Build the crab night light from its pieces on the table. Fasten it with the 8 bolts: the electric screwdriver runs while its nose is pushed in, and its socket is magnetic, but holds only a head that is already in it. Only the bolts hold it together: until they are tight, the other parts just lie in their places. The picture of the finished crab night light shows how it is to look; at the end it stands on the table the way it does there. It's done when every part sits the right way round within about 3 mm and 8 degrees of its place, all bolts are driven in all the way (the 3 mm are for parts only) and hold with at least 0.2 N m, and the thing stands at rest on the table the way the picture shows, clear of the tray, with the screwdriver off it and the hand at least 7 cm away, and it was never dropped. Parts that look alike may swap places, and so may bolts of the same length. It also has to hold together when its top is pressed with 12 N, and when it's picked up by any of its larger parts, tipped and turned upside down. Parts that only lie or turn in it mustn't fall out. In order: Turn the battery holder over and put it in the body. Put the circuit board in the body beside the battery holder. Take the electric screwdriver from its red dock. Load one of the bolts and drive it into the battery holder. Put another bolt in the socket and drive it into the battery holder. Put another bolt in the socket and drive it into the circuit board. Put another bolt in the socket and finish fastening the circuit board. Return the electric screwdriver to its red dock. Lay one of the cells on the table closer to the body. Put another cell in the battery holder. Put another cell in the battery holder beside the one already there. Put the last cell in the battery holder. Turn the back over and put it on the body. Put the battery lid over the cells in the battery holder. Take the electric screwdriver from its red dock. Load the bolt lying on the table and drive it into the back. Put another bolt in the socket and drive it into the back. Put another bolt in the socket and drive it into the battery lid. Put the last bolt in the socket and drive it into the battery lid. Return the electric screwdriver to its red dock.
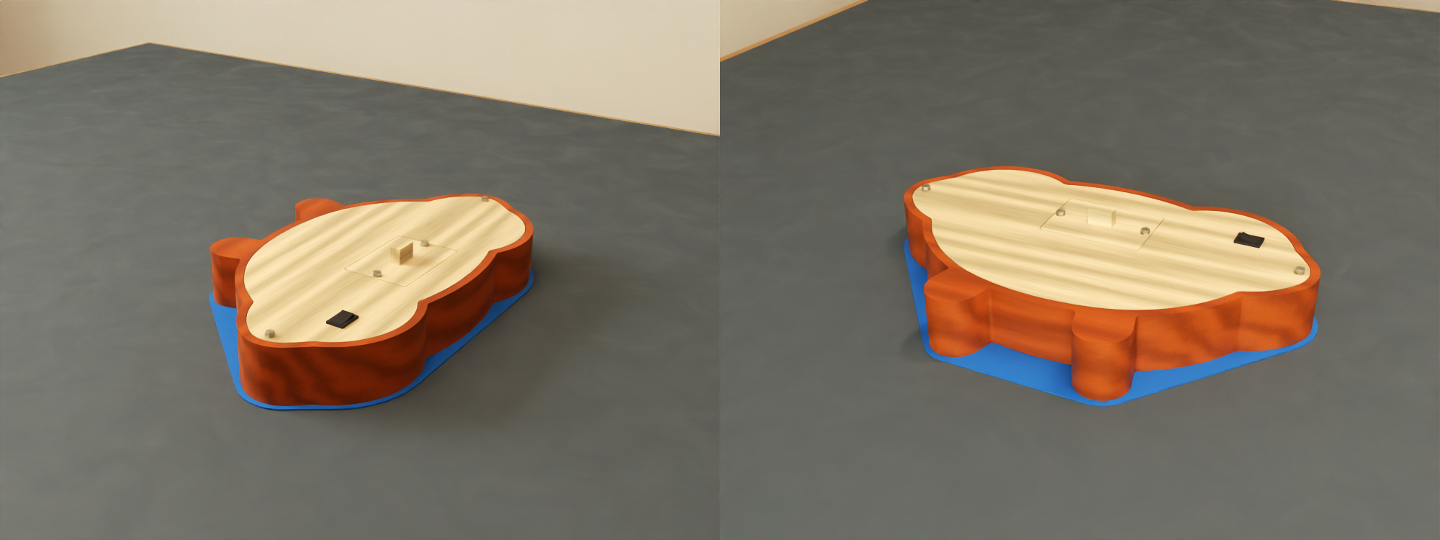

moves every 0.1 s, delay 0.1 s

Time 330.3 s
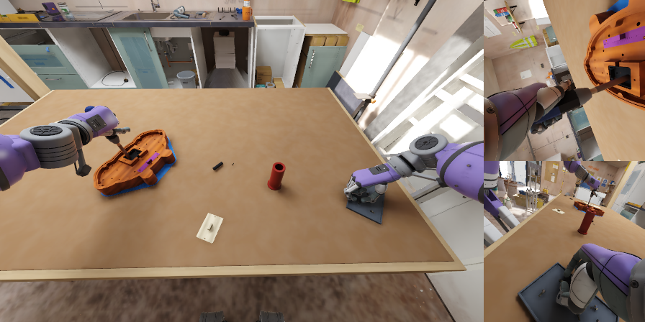C550 R593623312495596471402500520004t517533606i518560608m506543574r490540566e618549257 L388580358428534560436499423000t565404579i522459583m505463576r489470562e378530250 E500550

R505494503500510500500
R508495504500513500500
R509494505500515500500
R510494504500517500500
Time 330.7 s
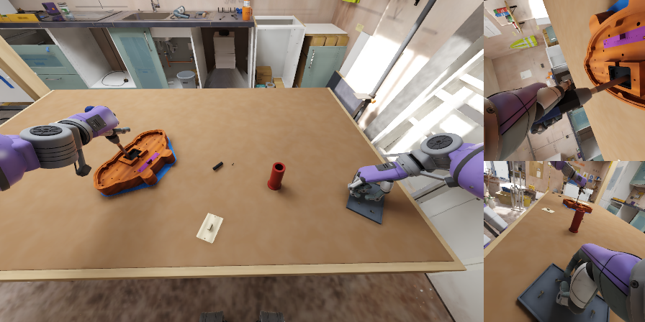C550 R596620313490596472406501535004t517533606i518560608m506544574r490540566e620547254 L388580358428534560436499423000t565404579i522459583m505463576r489470562e379530250 E500550

R510494503500517501500
R510494504501517501500
R509494504501517500500
R509494504500517500500
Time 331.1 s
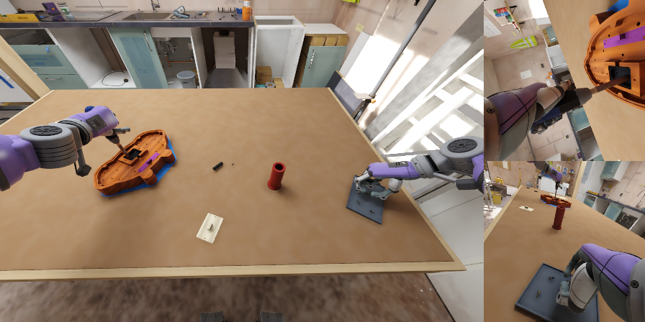C550 R600617315483596476419500558004t517533606i518560608m506543574r490540566e622544249 L388580358428534560436499423000t565404579i522459583m505463576r489470562e378530250 E500550

R509493504500517500500
R510493504500516500500
R510494505500517500500
R509494505500517500500
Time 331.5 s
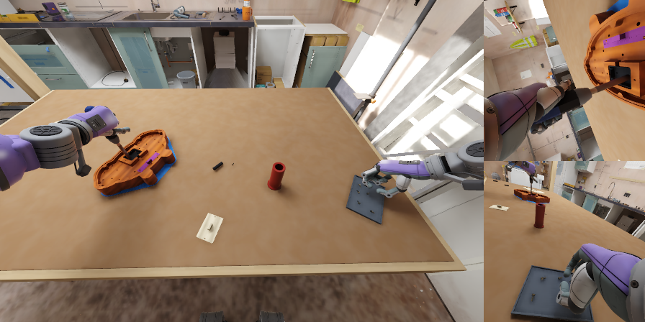C550 R604614317477595480436500576004t517533606i518560608m506543574r490540566e624541243 L388580358428534560436499423000t565404579i522459583m505463576r489470562e379530250 E500550

R510494504501517500500
R509496503501514500500
R507500503500511500500
R507507504500508500500
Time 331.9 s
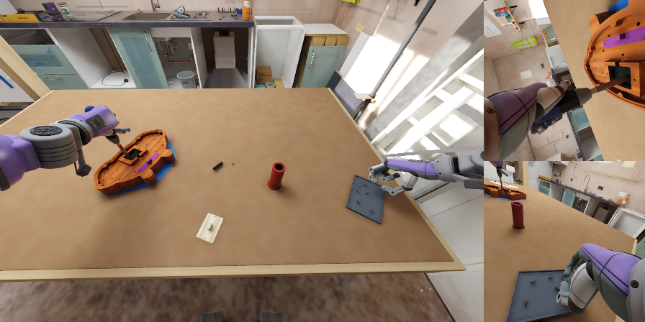C550 R607612319474596487455500589004t517533606i518560608m506544574r490540566e626538238 L388580358428534560436499423000t565404579i522459583m505463576r489470562e379530250 E500550

R506513504500504500500
R505515503
R503513502
R502508501
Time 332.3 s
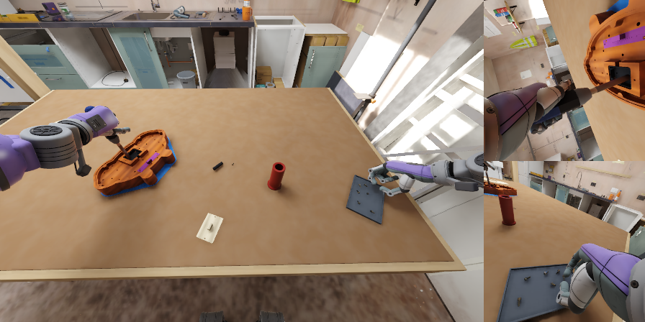C550 R610618321473595488460500592004t517533606i518560608m506544574r490540566e625539239 L388580358428534560436499423000t565404579i522459583m505463576r489470562e378530250 E500550

hold
hold
hold
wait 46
R500500500500499500500
